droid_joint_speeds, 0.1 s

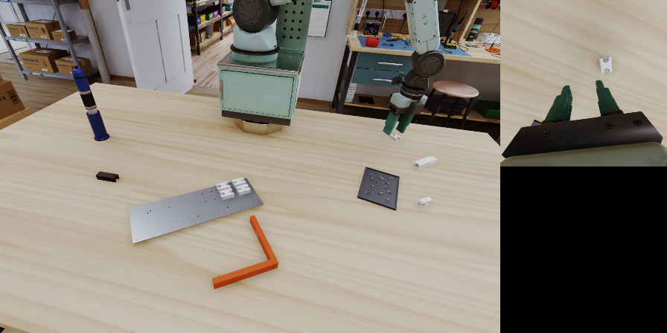R joints -82 55 5 98 -4 29 58, 30 466 822, -4 -3 -100, -50 86 0, 45. Camera 897 161 1247, -77 -16 -61, -23 97 3

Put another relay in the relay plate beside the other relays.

[-0.27, 0.20, -0.15, -0.27, -0.01, -0.06, 0.22, 0.53]
